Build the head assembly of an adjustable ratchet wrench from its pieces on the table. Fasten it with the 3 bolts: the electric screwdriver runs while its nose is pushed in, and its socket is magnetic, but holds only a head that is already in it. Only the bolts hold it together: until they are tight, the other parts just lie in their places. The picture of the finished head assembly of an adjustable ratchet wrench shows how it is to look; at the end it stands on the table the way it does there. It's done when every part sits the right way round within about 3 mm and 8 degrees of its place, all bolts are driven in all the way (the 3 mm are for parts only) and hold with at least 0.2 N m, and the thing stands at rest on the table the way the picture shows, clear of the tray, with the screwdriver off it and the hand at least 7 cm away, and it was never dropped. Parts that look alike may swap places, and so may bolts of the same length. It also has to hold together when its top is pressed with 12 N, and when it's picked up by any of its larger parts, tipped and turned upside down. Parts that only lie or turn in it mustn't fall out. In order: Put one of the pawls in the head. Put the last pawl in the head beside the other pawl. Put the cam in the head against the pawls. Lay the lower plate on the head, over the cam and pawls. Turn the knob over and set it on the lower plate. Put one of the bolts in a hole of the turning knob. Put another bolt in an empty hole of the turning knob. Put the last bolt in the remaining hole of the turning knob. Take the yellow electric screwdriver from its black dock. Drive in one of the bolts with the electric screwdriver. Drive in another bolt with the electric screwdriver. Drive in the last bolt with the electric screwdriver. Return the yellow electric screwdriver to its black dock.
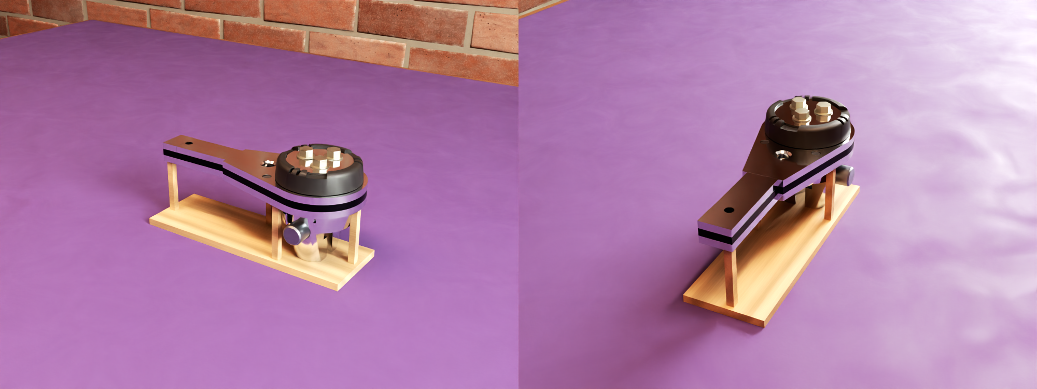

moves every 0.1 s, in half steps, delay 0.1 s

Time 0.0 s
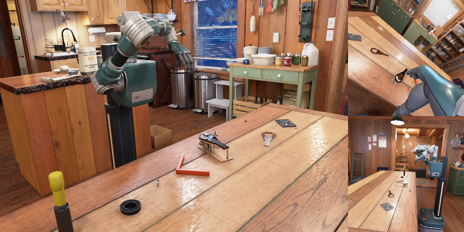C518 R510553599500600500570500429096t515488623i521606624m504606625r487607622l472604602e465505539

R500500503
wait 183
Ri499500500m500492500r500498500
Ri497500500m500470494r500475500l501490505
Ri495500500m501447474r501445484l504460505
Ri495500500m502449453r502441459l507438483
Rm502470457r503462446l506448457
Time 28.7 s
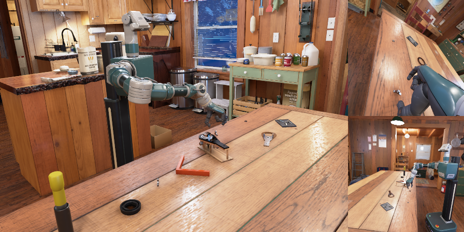C518 R549628599500600500598500521040t516509616i515584616m506544574r490540566l479539559e462565542

hold
hold
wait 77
Rt500504494i500496494
R500500503497504500500t501510491i501490492
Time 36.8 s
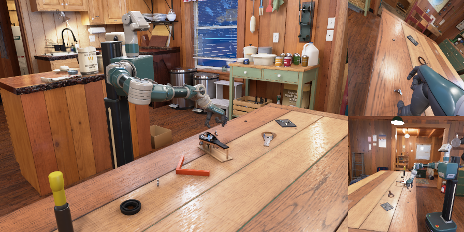C518 R549629599500600500598500521039t516510615i515583615m506544574r490540566l479539559e462566542

R501500501496512498500t501512492i501488493
R499500501493520498500t501510496i501490497
R496500501489528500500t500504499i500499499
R497502503484538501500t501507498i501495498m500500499r500500499l500500499
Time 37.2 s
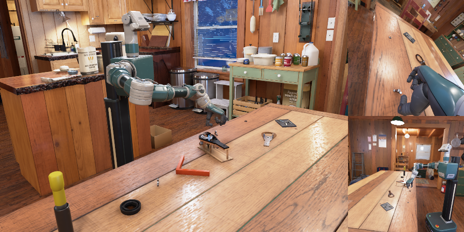C518 R549629598500600495600500507020t516522607i517571608m506544574r490540566l479539559e464566543

R498504504482546501500t501513495i502488494m500500497r500500497l500500497
R498504504482550501500t502520492i504481491l501500497
R498502504480552502500t502517494i503485493m500500497r500500497e557500543
R498504504480552505500t499491503i498509505m500500502r500500502l501499502
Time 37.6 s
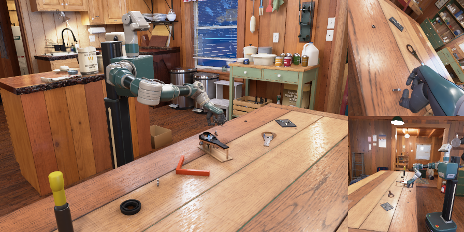C518 R549630598495598483596500471000t518540600i520554600m506544571r490540563l479540556e474568550

R500504503480552508500t499485505i497513506r500500502
R499506501483552511500t499486505i497512506l500500502
R499504501484552512500i499504502m500500502r500500502l500500501e554506559
R499502501484552512500m500500501r500500501l500500501
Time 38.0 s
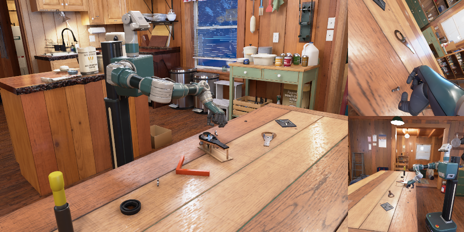C518 R548631597480595476578500437015t517526606i517568607m506543574r490540565l479539559e486569561

R500500503484552515500l500500501e546504563
R498504504488550517500e544492563
R498504504490546515500e539480559
R498502504491538511500e533480552
